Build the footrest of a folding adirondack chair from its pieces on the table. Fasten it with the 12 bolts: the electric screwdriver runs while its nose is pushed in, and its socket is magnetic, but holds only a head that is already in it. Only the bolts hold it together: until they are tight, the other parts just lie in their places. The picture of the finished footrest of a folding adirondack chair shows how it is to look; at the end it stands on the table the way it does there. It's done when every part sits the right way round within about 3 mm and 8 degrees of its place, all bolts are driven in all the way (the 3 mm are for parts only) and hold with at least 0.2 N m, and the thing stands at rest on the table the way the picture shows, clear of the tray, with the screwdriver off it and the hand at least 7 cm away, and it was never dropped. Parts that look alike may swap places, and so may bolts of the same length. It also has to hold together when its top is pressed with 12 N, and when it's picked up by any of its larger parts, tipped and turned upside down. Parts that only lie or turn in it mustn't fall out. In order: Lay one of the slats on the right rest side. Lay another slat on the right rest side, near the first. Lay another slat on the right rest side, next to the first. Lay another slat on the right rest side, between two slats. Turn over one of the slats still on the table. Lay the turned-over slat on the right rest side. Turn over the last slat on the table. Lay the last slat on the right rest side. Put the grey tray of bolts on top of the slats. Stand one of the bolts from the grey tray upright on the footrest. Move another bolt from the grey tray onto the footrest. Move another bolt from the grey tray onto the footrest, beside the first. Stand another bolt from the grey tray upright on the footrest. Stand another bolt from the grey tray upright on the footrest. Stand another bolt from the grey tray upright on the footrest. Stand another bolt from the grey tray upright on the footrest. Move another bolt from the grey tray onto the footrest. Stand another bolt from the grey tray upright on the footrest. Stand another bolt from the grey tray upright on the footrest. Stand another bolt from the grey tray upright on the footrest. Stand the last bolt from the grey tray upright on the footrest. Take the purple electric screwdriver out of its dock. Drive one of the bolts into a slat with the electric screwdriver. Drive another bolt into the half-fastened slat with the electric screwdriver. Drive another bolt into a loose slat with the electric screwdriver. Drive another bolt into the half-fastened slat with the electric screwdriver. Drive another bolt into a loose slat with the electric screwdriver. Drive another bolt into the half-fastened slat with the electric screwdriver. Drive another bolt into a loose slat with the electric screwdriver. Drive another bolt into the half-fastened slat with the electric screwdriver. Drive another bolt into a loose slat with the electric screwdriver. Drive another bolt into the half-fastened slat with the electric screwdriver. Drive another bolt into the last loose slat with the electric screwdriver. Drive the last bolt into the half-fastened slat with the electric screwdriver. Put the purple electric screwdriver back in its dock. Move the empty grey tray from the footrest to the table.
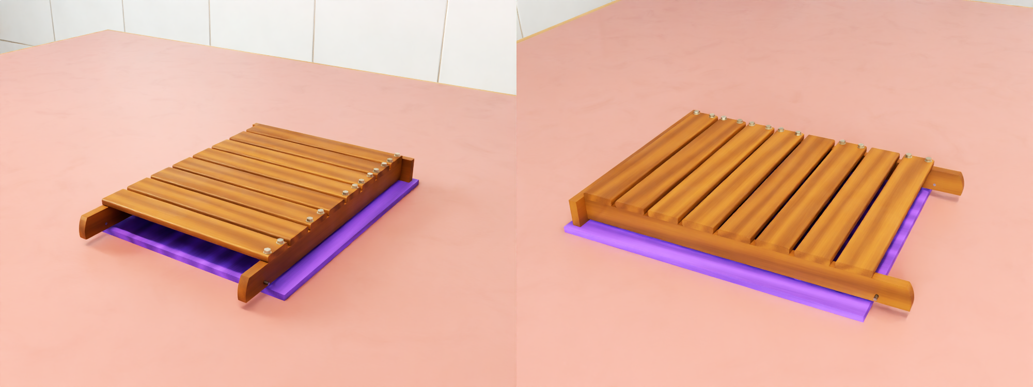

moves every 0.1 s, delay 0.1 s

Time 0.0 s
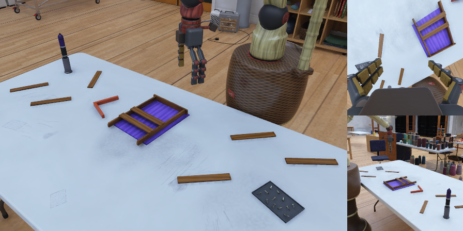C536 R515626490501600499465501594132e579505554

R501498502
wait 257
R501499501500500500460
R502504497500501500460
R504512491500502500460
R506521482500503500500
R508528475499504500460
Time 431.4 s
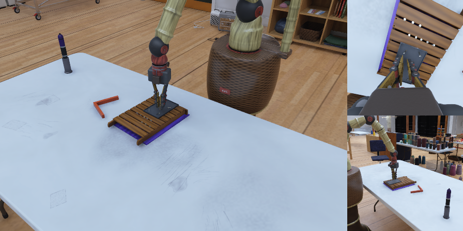C536 R485689539501600500402500518012e533532573

R506499512500466500500
R506499512500466500500
R506498512500465500500
R505498512500465500500
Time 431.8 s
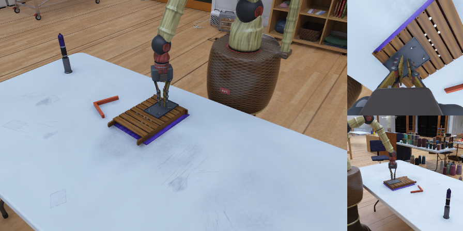C536 R487689544500600501404500473012e534531575

R505498511500468500500
R505499510500472500500
R504498508501479501500
R503498505501486500500
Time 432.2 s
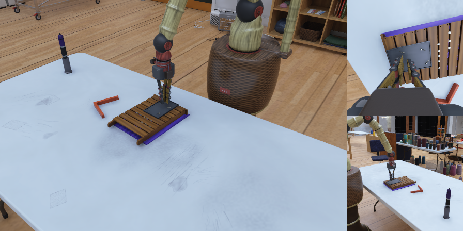C536 R489689548500600501425500433012e534530577

R502499502500492500500
R501499501
hold
R501498501
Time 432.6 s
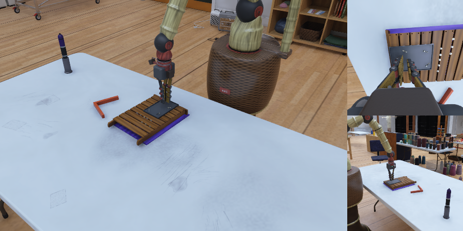C536 R489689548499600501432500426012e535529578

hold
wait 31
R501499502
R502499509500502500500
R503499517500505500500
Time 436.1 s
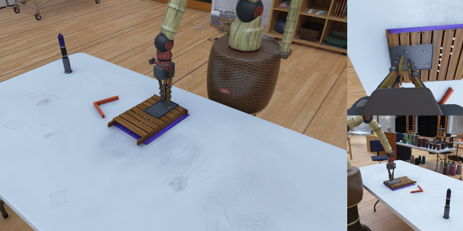C536 R489689549499600501432501427012e535529578

R503501520500506500500
R503503518500505500500
R502506512500503500500
R501507505
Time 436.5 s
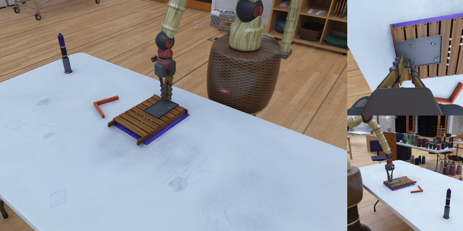C536 R490690557500600501427501432012e534529581

R501507501
R502504501
R502502501
R501501501
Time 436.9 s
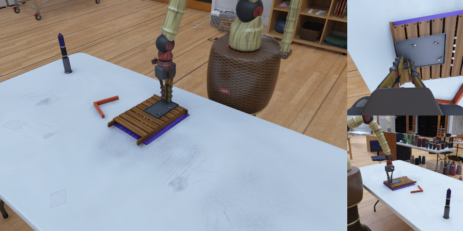C536 R490694557500600501426501432011e532531581

R501501500
hold
hold
hold
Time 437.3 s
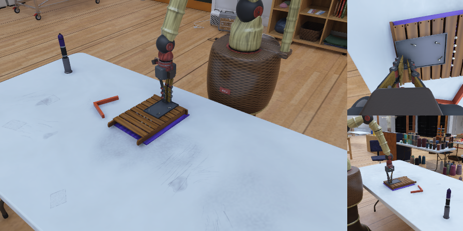C536 R490694557499600502426501432012e532531581

hold
R501500500500500500496
hold
R501500500499500500500
hold
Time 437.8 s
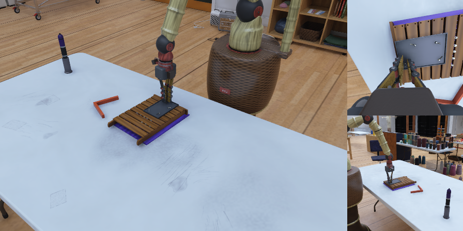C536 R490694557499600502426501432012e532531581

hold
hold
R501500500500500500497
R501500501
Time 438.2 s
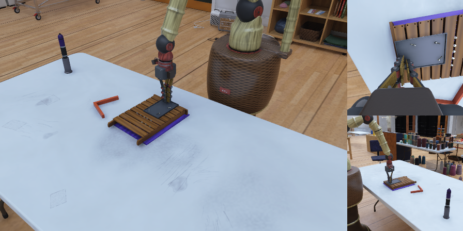C536 R490694557500600501426501432005e532531581

hold
hold
R501502501500500500504
R502502501500500500497
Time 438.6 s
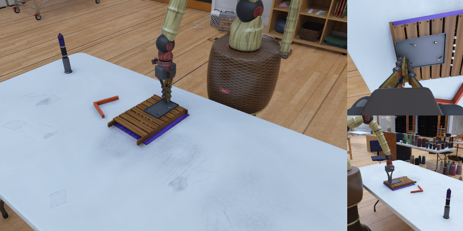C536 R490694557499600502426501433000e532531581

hold
hold
hold
R501501500499500500496
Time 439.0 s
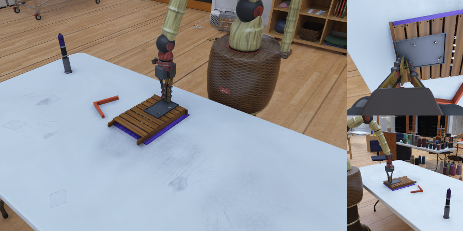C536 R490694558499600502426501433009e532531581

R500500499499500500500
R501500501500500500497
hold
hold
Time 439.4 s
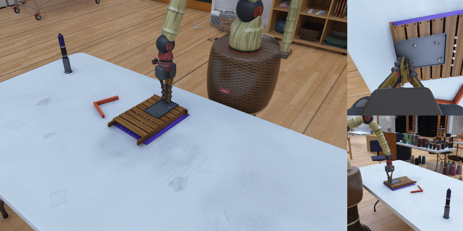C536 R490694557499600502426501433004e532531581

hold
hold
R501502501
hold
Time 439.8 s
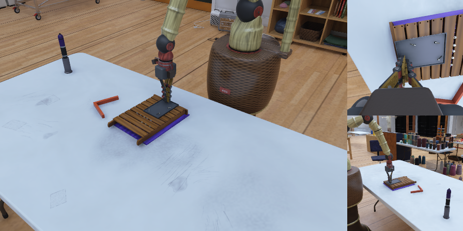C536 R490694557499600502426500433000e533531581

hold
hold
R501502501500500500505
hold
